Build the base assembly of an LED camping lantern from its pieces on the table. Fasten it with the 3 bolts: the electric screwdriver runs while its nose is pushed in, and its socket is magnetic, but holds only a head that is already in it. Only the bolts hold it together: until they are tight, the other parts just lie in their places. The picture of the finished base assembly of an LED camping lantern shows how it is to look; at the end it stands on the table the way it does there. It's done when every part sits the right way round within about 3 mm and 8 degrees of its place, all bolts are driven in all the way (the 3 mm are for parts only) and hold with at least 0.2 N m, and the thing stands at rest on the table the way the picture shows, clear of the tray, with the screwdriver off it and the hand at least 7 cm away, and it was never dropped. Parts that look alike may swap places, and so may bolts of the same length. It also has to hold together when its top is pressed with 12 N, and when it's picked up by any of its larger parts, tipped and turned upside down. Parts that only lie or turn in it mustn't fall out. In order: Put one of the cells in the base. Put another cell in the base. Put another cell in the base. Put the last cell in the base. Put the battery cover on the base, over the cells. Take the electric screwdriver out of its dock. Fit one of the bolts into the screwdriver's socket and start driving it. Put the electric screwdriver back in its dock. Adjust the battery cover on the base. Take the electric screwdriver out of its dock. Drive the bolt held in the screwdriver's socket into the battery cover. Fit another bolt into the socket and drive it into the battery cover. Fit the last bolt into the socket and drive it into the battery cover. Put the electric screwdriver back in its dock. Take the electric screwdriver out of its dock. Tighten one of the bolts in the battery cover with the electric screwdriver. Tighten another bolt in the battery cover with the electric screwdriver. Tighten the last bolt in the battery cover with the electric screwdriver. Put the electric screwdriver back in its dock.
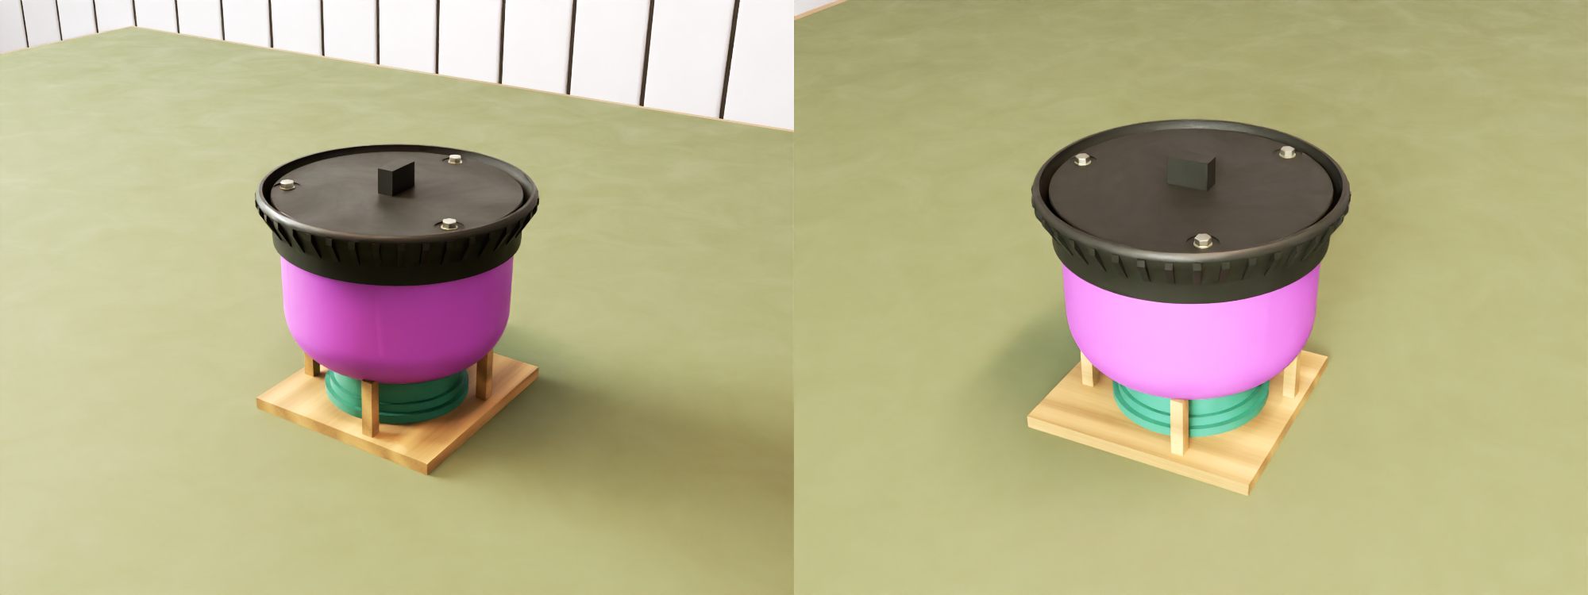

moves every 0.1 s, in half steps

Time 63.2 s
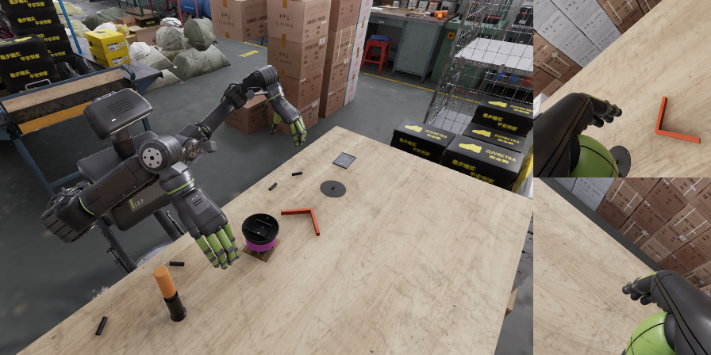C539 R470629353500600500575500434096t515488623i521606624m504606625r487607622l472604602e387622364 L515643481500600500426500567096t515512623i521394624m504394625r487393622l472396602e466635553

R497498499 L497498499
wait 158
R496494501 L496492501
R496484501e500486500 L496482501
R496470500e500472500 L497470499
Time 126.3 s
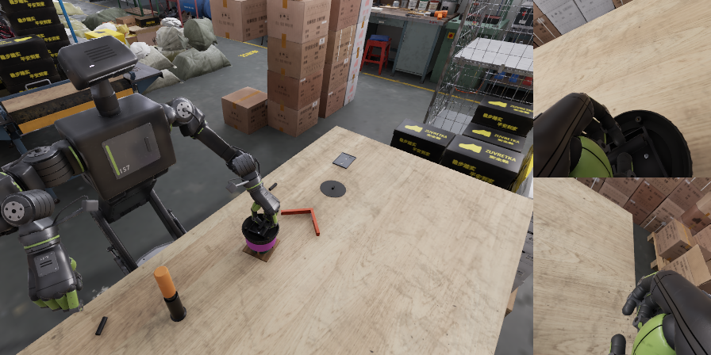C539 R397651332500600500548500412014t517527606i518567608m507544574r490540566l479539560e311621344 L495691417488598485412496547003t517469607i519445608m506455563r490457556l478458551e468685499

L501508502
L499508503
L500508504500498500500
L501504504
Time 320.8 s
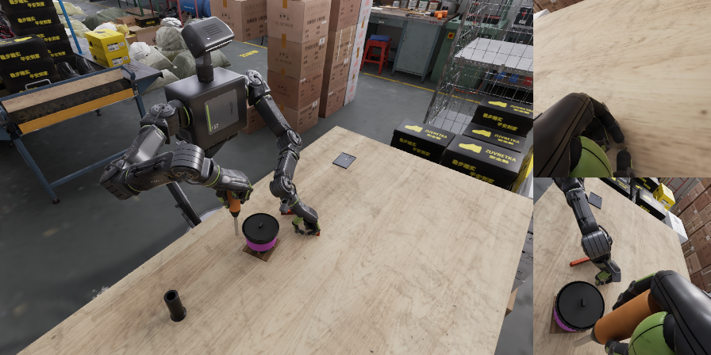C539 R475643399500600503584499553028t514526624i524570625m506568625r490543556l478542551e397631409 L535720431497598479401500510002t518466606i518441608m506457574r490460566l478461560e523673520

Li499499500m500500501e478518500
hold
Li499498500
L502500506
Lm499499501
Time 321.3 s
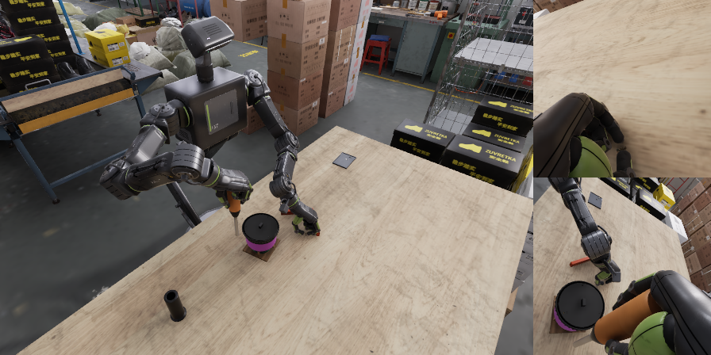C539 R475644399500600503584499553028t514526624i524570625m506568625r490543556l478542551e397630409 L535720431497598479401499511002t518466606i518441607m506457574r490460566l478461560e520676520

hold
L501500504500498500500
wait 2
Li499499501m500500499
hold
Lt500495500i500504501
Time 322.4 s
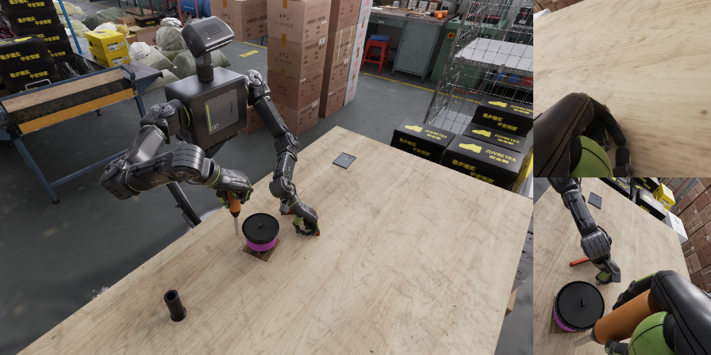C539 R475643399500600503584499554028t514526624i524570625m506568625r490543556l478542551e397630409 L535720431498598479400500510000t518461606i519446608m506457573r490460566l478461560e520675520

Lt500499500
Lt500497500
Lt500496500
L501500504t500499499i500502499r500500499l500500499
Lt501497498i501505498m501500497r500500497l501500497
Li501505497
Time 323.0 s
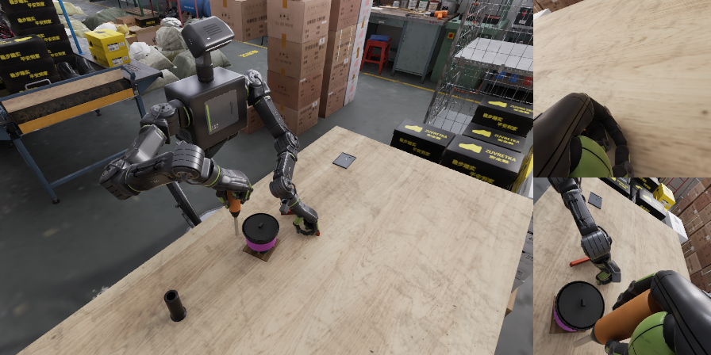C539 R475643399500600503584499553028t514526624i524570625m506568625r490543556l478542551e397630409 L535720431498598479400500510000t518460606i520449608m506457572r490460564l479461558e520676520

Lm500500497r500500497l501499497
L499498503m500500497r500500497l501500497
L499498503t500497498m500500497l500500498
Lm500500497r500500497l500500498
L501498502m500500497l500499498
Lm500499498r500499498
Lm500499498
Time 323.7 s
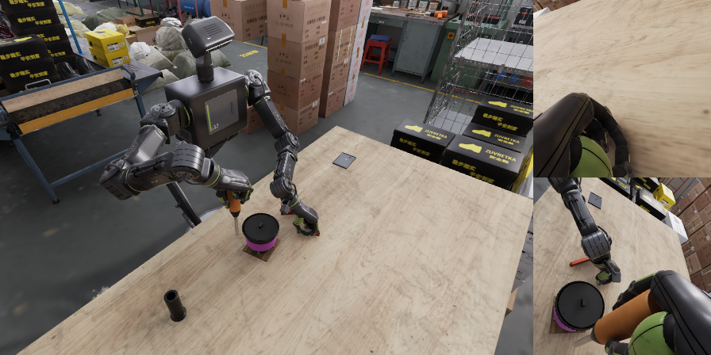C539 R475643399500600503584499554028t514526624i524570625m506568625r490543556l478542551e397630409 L535720431497598479400499510000t518460606i520449607m506456565r490460559l479460553e520676521

L499498503m500499499r500499499l500499499
Lr500499499
Lr500499499l500499499
Lr500499499e391564494
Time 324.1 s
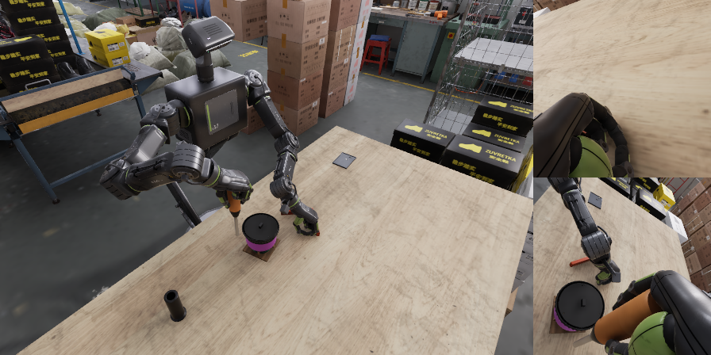C539 R475643399500600503584499553028t514526624i524570625m506568625r490543556l478542551e397630409 L535720430498598479401500510000t518460606i520449607m506456565r490459558l478459552e520676521

L500496504r500499500
L504506518t500500499i500499499m500501504r500500502l501501502
L506494515501502497500t500504500i499493500m500501507r500501504l501502505e505504507
L506484517499506498500t500506501i499492501m500501508r500503505l500501504e533494515
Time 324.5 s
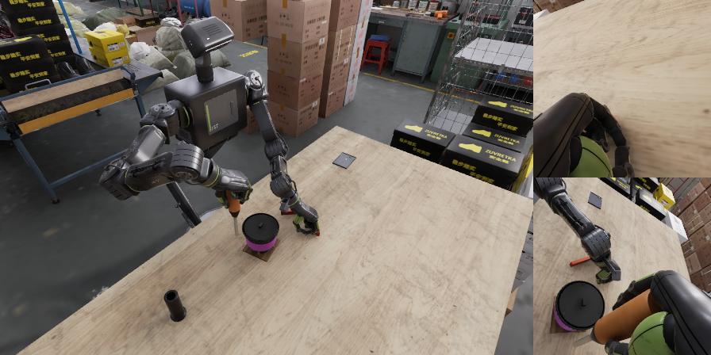C539 R475643399500600503585499553028t514526624i524570625m506568625r490543556l478542551e397631409 L535719432498598479401500512000t518462606i519445607m506457570r490459561l479460555e508684521

L508482522500506500500t500505501m500500505l500501503e535496519
L505480524500506500500r500501503l500500502
L503482518i499498500m500499502e522500513
L500490511500502500500l500500502
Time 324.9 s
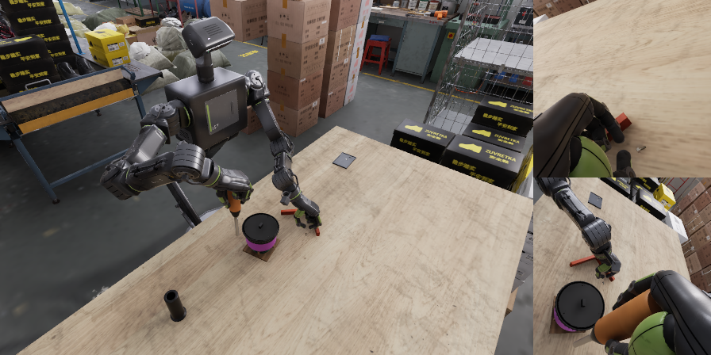C539 R475644399500600503584499554028t514526624i524570625m506568625r490543556l478542551e397631409 L536716436497598479401500515002t517466606i518440608m506456574r490461564l479461558e514684525

Lm500500501r500499501
Lr500499501
Lr500499501l500500501
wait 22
Rt501521493
hold
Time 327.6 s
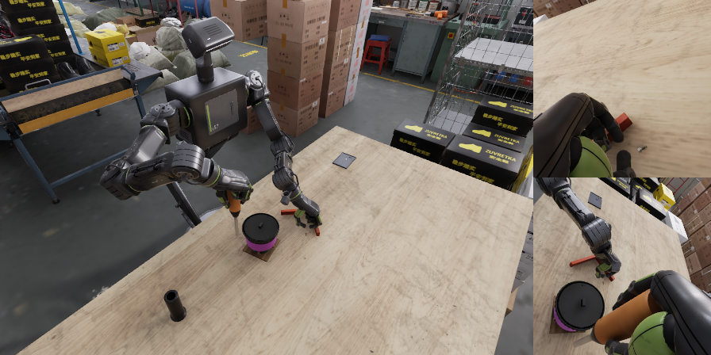C539 R475643399500600503584499553028t514526624i524570625m506568625r490543556l478542551e397631409 L536716436497598480401500515003t518466607i518440608m506457574r490460566l479461560e515684526

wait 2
Rt502521494
hold
Rt503521494
hold
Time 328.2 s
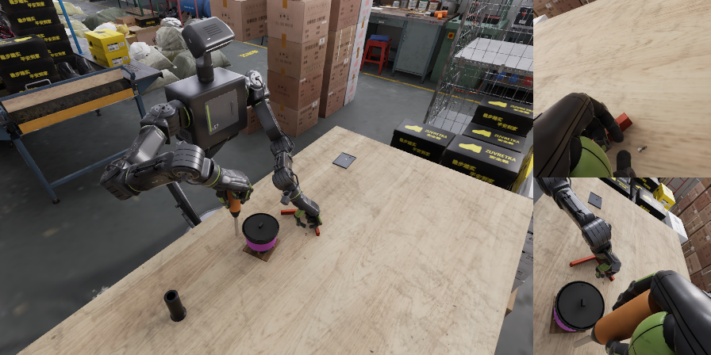C539 R475643399500600503584499553028t513526624i524570625m506568625r490543556l478542551e397631409 L536716436497598480401500515003t518466607i518440608m506457574r490460566l479461560e515684526

hold
hold
hold
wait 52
L496500495499492496500
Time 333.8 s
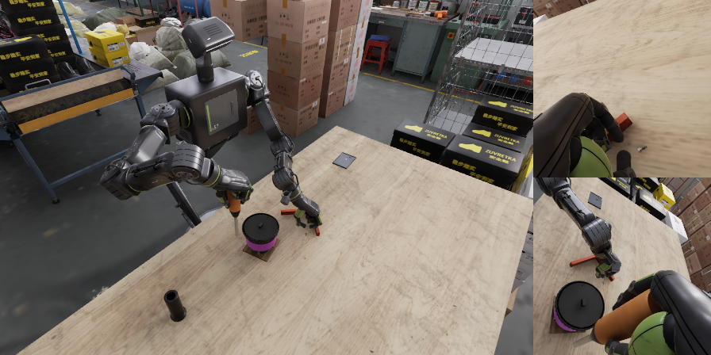C539 R475643399500600503584499553028t514526624i524570625m506568625r490543556l478542551e397631409 L536716436497598480401500515003t518466607i518440608m506457574r490460566l479461560e515684526

L493504486499480492500
L491508482500472489500
L493508481500472487500
L496510489499482492500
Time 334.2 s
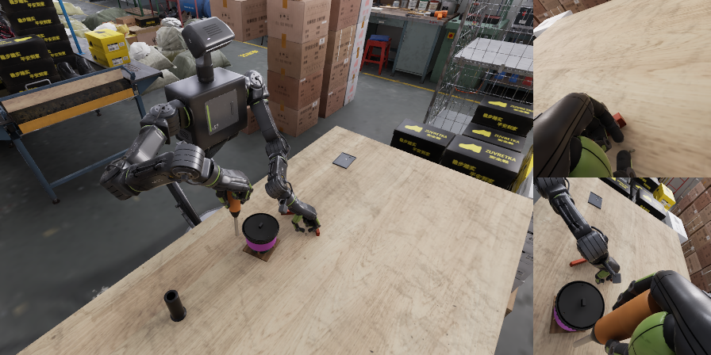C539 R475644399500600503584499554028t514526624i524570625m506568625r490543556l478542551e397631409 L535718432507598480400507497003t518466607i518440608m506457574r490460566l479461560e509681518

L499514496499492496500
L501510502
L499502503
hold
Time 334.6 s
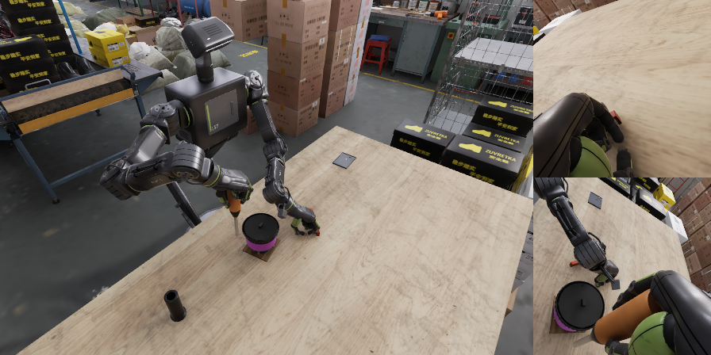C539 R475643399500600502584499554028t514526624i524570625m506568625r490543556l478542551e397631409 L535720431510597479401509494002t518466607i518440608m506457574r490460566l479461560e507681517

hold
Le480506497
hold
hold
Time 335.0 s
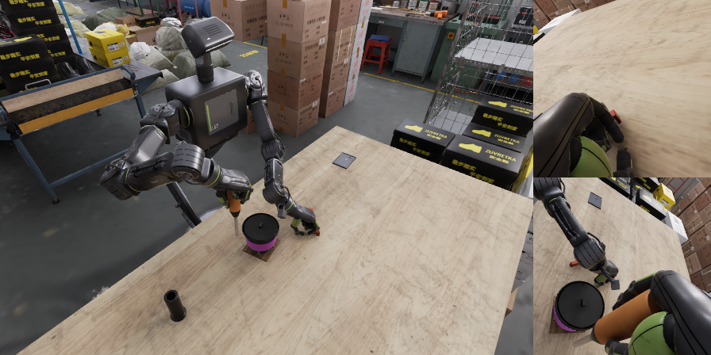C539 R475643399500600503584499554028t514526624i524570625m506568625r490543556l478542551e397631409 L535720431510597480401509494002t518466607i518440608m506457574r490460566l479461560e504682517

L501498504
L501500504
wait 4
Li500500501
hold
Lt500498500i500502501
Lt500496500i501505500
L501500502t500496500i501505500
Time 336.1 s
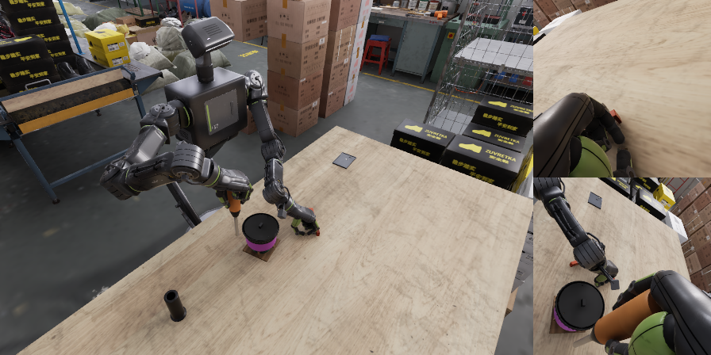C539 R475643399500600503584499553028t514526624i524570625m506568625r490543556l478542551e397631409 L535721431510597480401509494000t518464607i519443608m506457574r490460566l479461560e504682517

Lt500497500i501506500
Lt500498500
Lt500498500
L501498502t500496500i500501499
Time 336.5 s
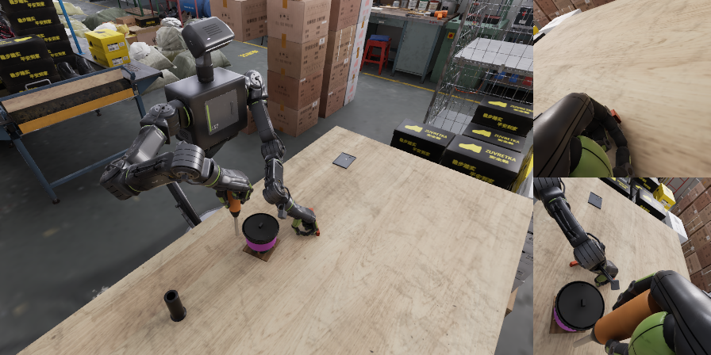C539 R475643399500600503584499554028t514526624i524570625m506568625r490543556l478542551e397631409 L535721431510597480401509494000t518461607i519448609m506457574r490460566l479461560e504682517

Lt500495500
Lt500499498i500504497m500500499l500500499
L501500504t500498497i501506496m500500497r500500497l500500497
Ll501500497
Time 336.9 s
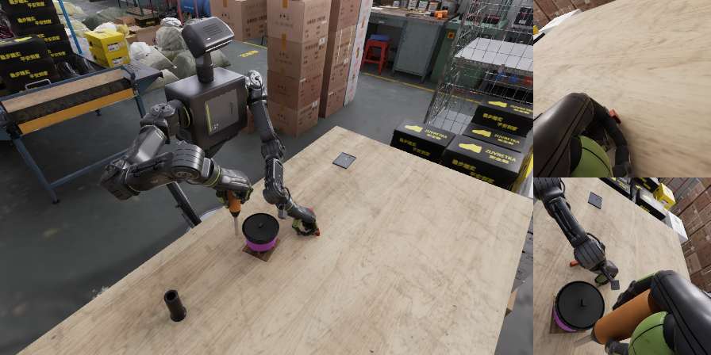C539 R475643399500600503584499553028t514526624i524570625m506568625r490543556l478542551e397631409 L535721431510597480401509494000t517461607i519448608m507457573r490460565l479461559e504682517

Lt500496498m500500497r500500497
Lm500500497r500500497l501499498
Lm500500497l500500498
L501500504m500500497r500500497l500500498
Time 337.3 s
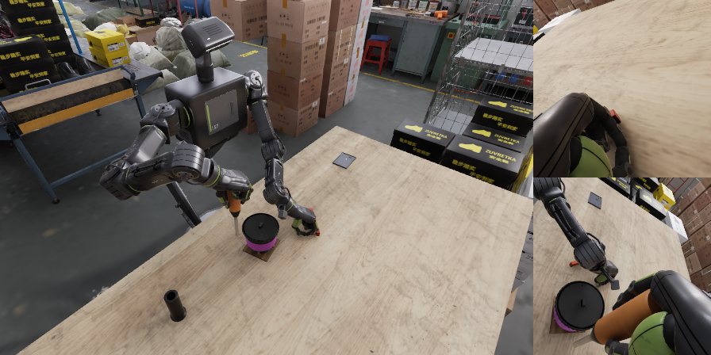C539 R475643399500600503584499553028t514526624i524570625m506568625r490543556l478542551e397631409 L536721431510597480401509494000t517461606i519449608m507457569r490460562l479460556e504682517

Lm500500497r500500497l500500498
Lm500500497r500499498l500499498
Lm500499498r500499498
Lm500499498l500499499
Lr500499499
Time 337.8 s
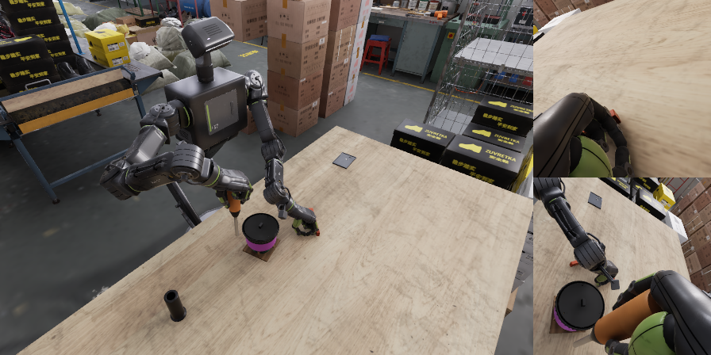C539 R475643399500600503584499553028t514526624i524570625m506568625r490543556l478542551e397631409 L536721431510597480401509494000t517461606i519449608m507456565r490459558l479459553e505682517

hold
Lr499499499e482504496
hold
L499500503
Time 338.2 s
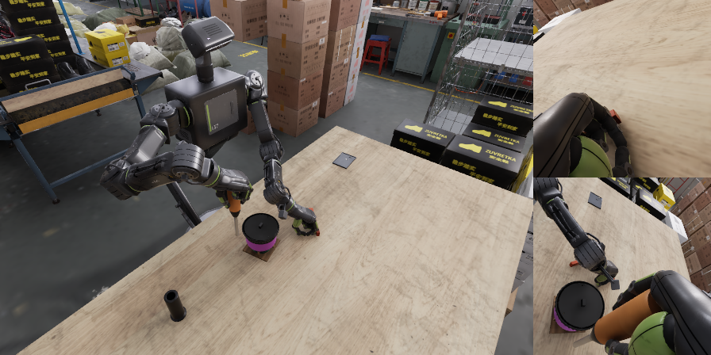C539 R475643399500600503584499553028t514526624i524570625m506568625r490543556l478542551e397631409 L536721431510597480401509494000t517461606i519449608m507456564r490458557l479459552e502683517

Li501505498
hold
hold
L499500503
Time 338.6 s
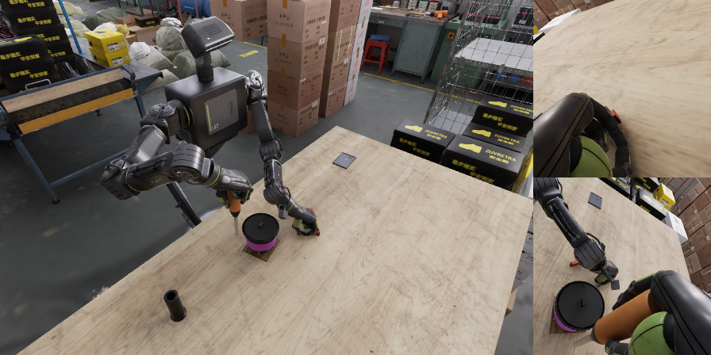C539 R475643399500600503584499554028t514526624i524570625m506568625r490543556l478542551e397631409 L536721431510597480401509494000t517461606i520449608m507456564r490458557l478459552e502683517

hold
hold
hold
hold
Lt501496498
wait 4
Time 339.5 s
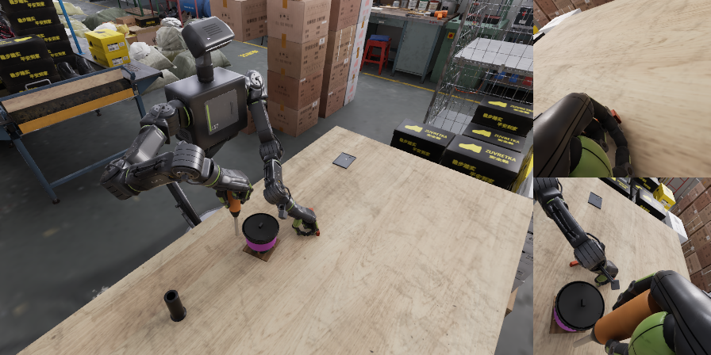C539 R475643399500600503584499554028t514526624i524570625m506568625r490543556l478542551e397631409 L536721431510597480401509494000t518461606i520449608m507456564r490458557l478459552e502683517

Rm500490496
hold
hold
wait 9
L499498503500502500500
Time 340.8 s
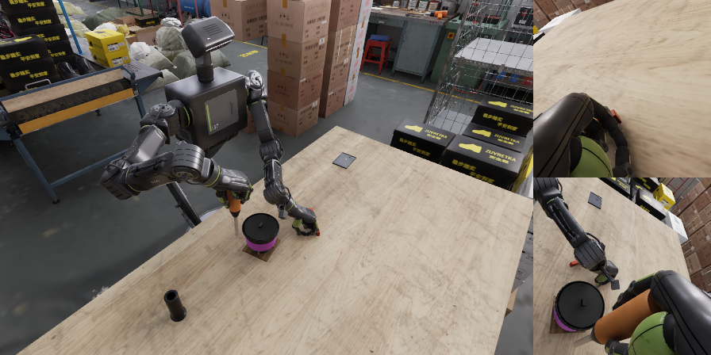C539 R475643399500600503584499553028t514526624i524570625m506568625r490543556l478542551e397631409 L536721431510597480401509494000t518461606i520449608m507456564r490458557l478459552e502683517

L499496503504506500500
L498494501507512502500e518490497
L500490500509516501500e529484498
L502484499511518500500e533480498
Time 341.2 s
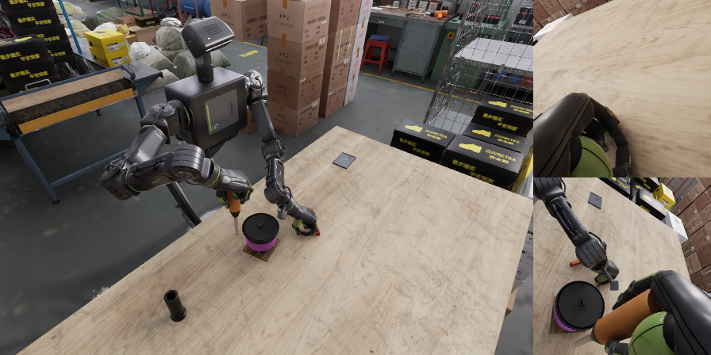C539 R475644399500600503584499554028t514526624i524570625m506568625r490543556l478542551e397630409 L536721431508598483400508500000t518461607i520449609m507456564r490458557l478459552e506681517

L500482500516524498500e539474496
L500480500519530499500e545468494
L501478502521532499500e545464496
L499478503520532497500e543462495
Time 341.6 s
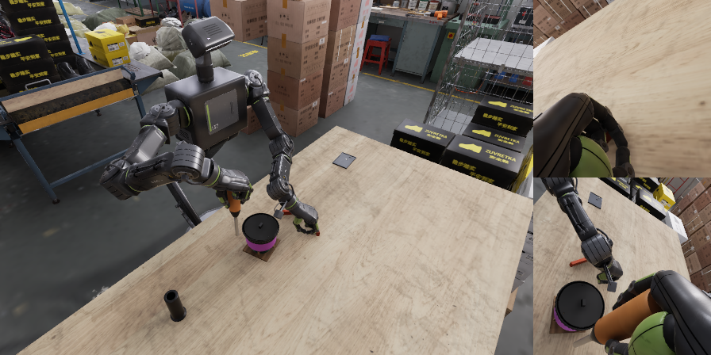C539 R475643399500600503584499553028t514526624i524570625m506568625r490543556l478542551e397630409 L536717431507600496403508524000t518461607i520449609m507456564r490458557l478459552e515675516

L499478503519532495500e540460493
L499478503519530493500e538458492
L497478503519532493500e535456491
L496480506519532493500e531454493
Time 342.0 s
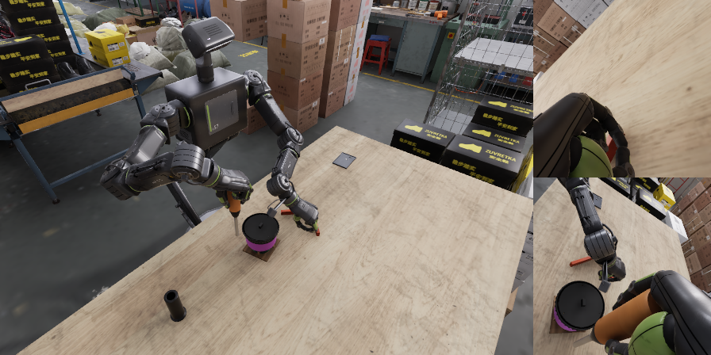C539 R475644399500600503584499553028t514526624i524570625m506568625r490543556l478542551e397631409 L536713432513599508412508547000t518461607i520449608m507456564r490458557l478459552e524666515

L498480507518530491500
L498482507517530489500
L498484507517532489500
L498482505517532487500
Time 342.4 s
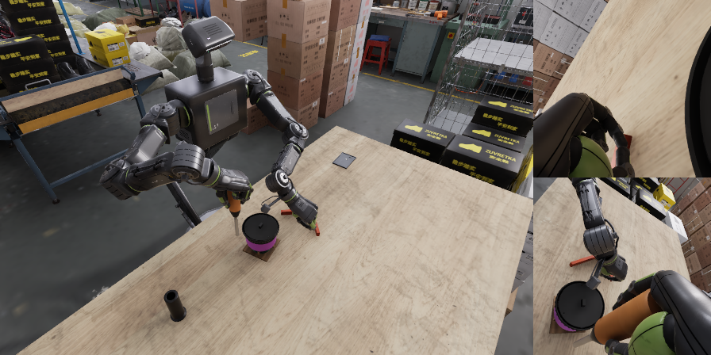C539 R475643399500600503584499554028t514526624i524570625m506568625r490543556l478542551e397630409 L536710433524595517426506567000t518461607i520449608m507456564r490458557l478459552e528661516

L496482506514532486500
L496482506513530484500
L499482509513530484500
L497482510511532485500
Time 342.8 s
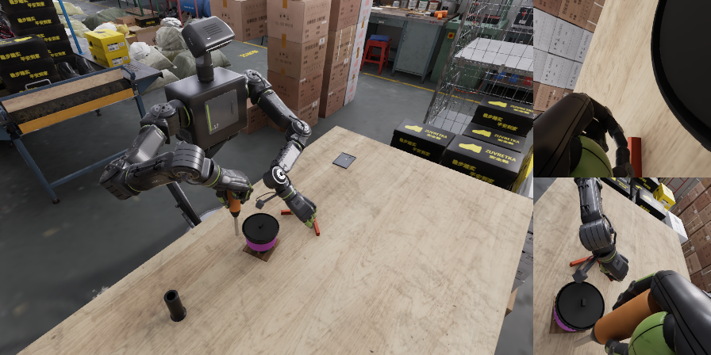C539 R475643399500600503584499553028t514526624i524570625m506568625r490543556l478542551e397630409 L536707434537591520442506581000t518461607i520449608m507456564r490458557l478459552e531659517

L497482510511532483500
L497482510510530481500
L497484510508530482500
L497486510507532480500
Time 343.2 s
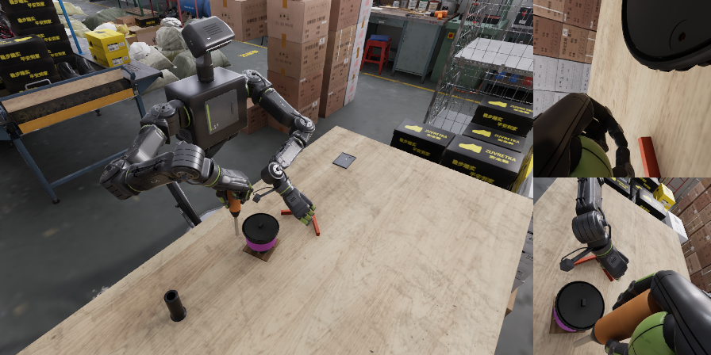C539 R475643399500600503584499553028t514526624i524570625m506568625r490543556l478542551e397630409 L536703435555582515466505594000t518461607i520449608m507456564r490458557l478459552e535656520

L497484510506532481500
L496484512506530481500e523480515
L497484514503530480500
L497482514503532480500
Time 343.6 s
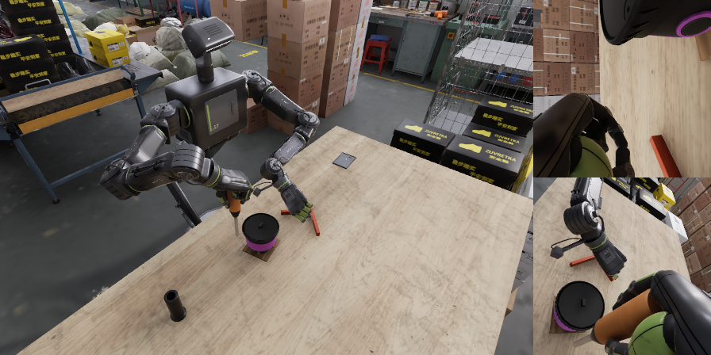C539 R475644399500600503584499553028t514526624i524570625m506568625r490543556l478542551e397631409 L536699437570572503490505599000t518461607i520449608m507456564r490458557l478459552e540653524

L499484513501532480500
R505494509 L499484513500530478500
R520490518 L499484513499530479500
R540486532500498500500 L501484515497532480500
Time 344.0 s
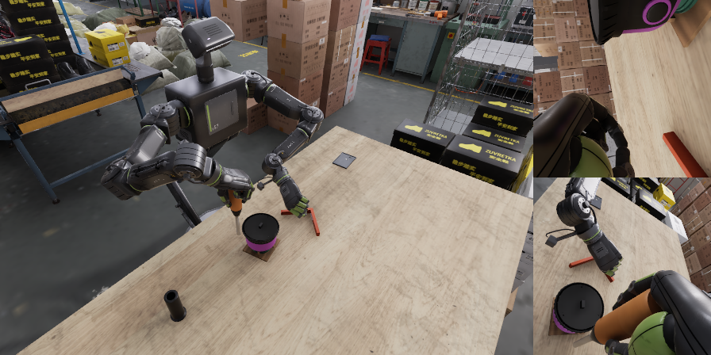C539 R477643400500600503584499554028t514526624i524570625m506568625r490543556l478542551e399631409 L535696438579560486515504599000t518461607i520449608m507456564r490458557l478459552e545650530

R562486551 L502486516497532480500
R578486565500498500500 L501486515495530481500e523482532
R583484567500498500500 L503486514495530481500
R580484566500498500500e570488506 L503484514493530481500
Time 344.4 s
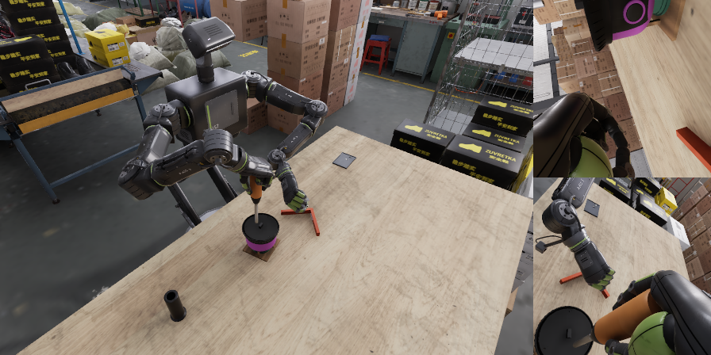C539 R493641412499600503583499555028t514526624i524570625m506568625r490543556l478542551e412630408 L536692440581547465538503592000t518461607i520449608m507456564r490458557l478459552e550646537

R582484565499498498500 L501484515491532482500
R581486563499498498500 L501484515489532483500
R581492563500498500500 L501488515489532483500
R584488565499496498500 L503482514487532482500
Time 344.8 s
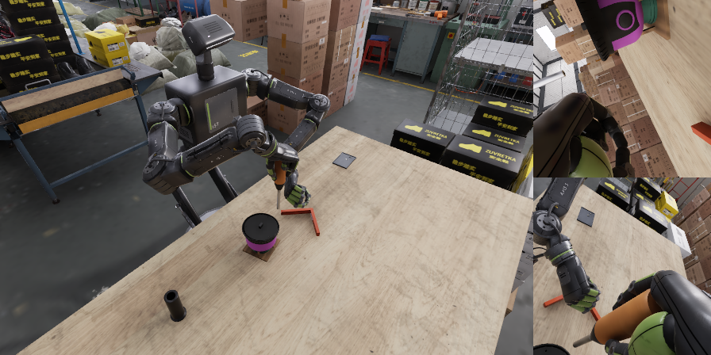C539 R511639425499600503583499556028t514526624i524570625m506568625r490543556l478542551e428627411 L536689442576532443559503581000t518461607i520449608m507456564r490458557l478459552e554644547

R584488565e579480528 L503486514487530483500
R581490563499498498500 L503488514486530486500
R575494557500498500500 L503488514487528488500
R568496551 L504490511489522489500
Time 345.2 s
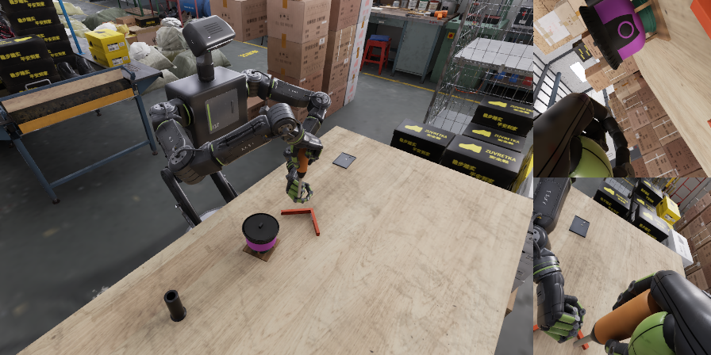C539 R529638438499600503581499558028t514526624i524570625m506568625r490543556l478542551e445624418 L537686444564518425576502565000t518461607i520449608m507456564r490458557l478459552e556647558

R552502540
R530504527
R509500512501498497500
R498496501
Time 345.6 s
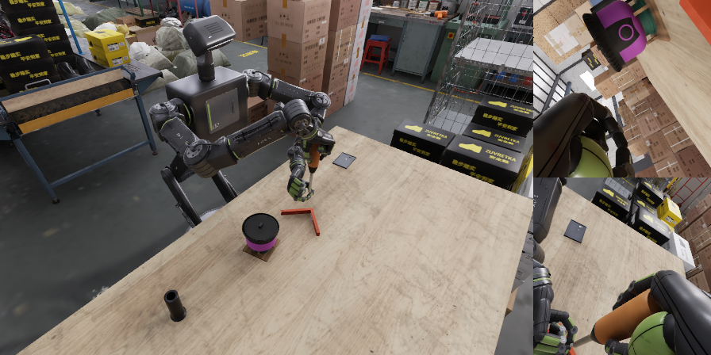C539 R537639445499600503581499559028t514526624i524570625m506568625r490543556l478542551e452623422 L537685444561515422579502562000t518461607i520449608m507456564r490458557l478459552e556648561

hold
L498498501
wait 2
Rm501491497
hold
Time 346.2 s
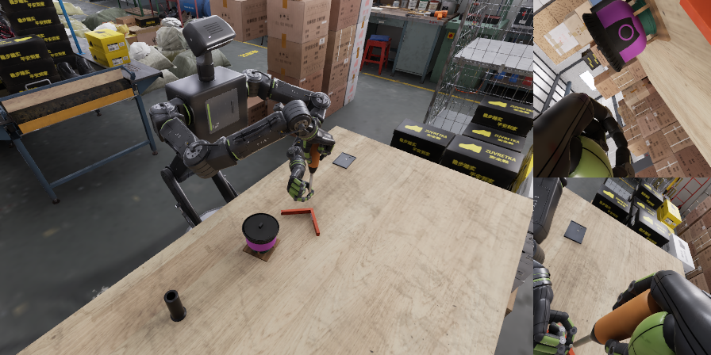C539 R537639444500600503581498559028t514526624i524570625m506568625r490543556l478542551e452623422 L537685444561515422579502562000t518461607i520449608m507456564r490458557l478459552e556648561

hold
hold
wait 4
R497500503
R499504503
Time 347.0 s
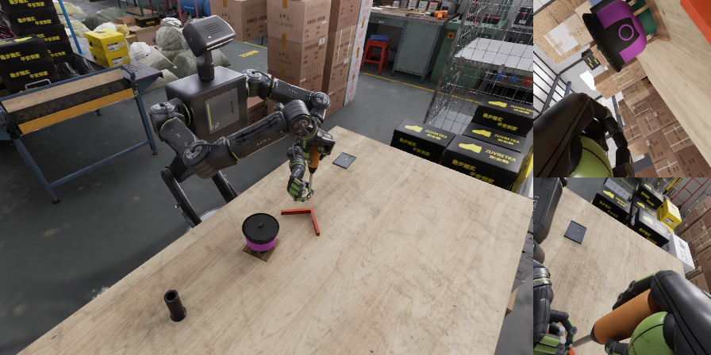C539 R537639445500600503581498559028t514526624i524570625m507568625r490543556l478542551e452624422 L537685444561515422579502562000t518461607i520449608m507456564r490458557l478459552e556648561

R499506503
R499506503
R497506503
R497506503
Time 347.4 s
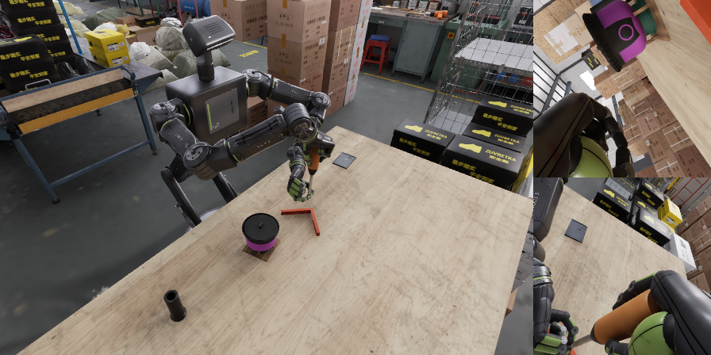C539 R537642445500600503581499559028t514526624i524570625m507568625r490543556l478542551e452625422 L537685444561515422579502562000t518461607i520449608m507456564r490458557l478459552e556648561

R497506503
R497506503
R499506503
R498504501
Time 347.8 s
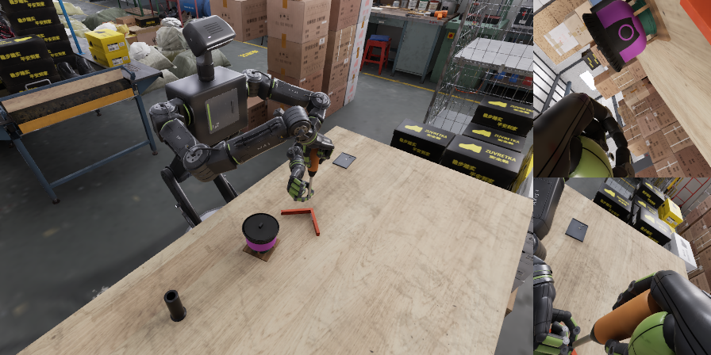C539 R537644445500600503581498559028t514526624i524570625m507568625r490543556l478542551e451627422 L537685444561515422579502562000t518461607i520449608m507456564r490458557l478459552e556648561

R498500501
hold
hold
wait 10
R497496499
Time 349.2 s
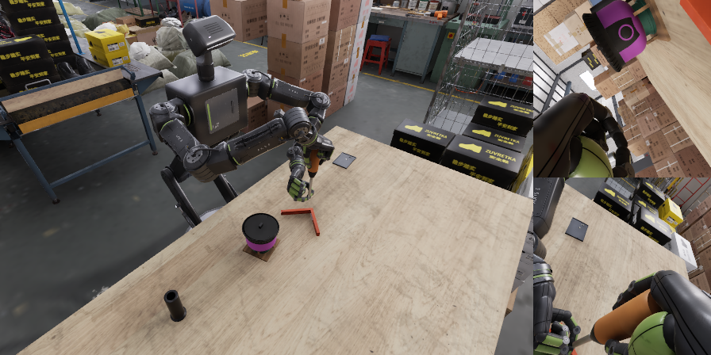C539 R537645445500600503581498559028t514526624i524570625m507568625r490543556l478542551e451627422 L537685444561515422579502562000t518461607i520449608m507456564r490458557l478459552e556648561

R497496497
R497494497
Rt503521493
hold
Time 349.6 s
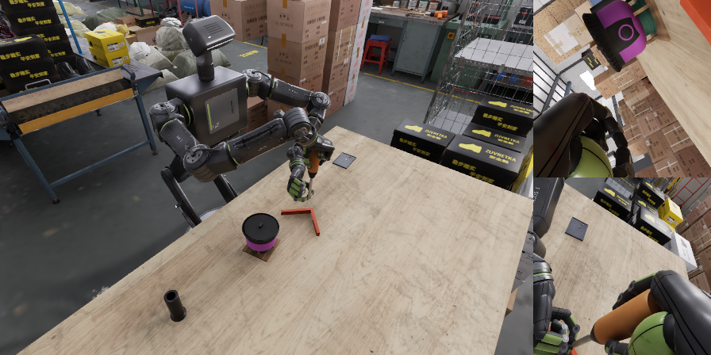C539 R537645444500600503581498559028t515526624i524570625m507568625r490543556l478542551e451627422 L537685444561515422579502562000t518461607i520449608m507456564r490458557l478459552e556648561

hold
Rt502521494m499490497
hold
hold
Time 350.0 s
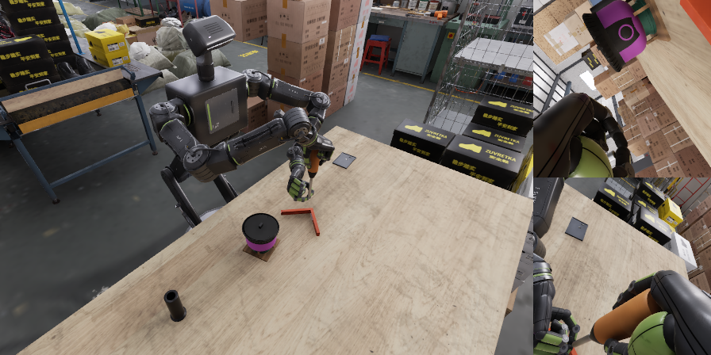C539 R537644445500600503581498559028t516526624i524571625m506567625r490543556l478542551e451627422 L537685444561515422579502562000t518461607i520449608m507456564r490458557l478459552e556648561

hold
hold
Rt501521493
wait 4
R497498499
R497500499t500521493
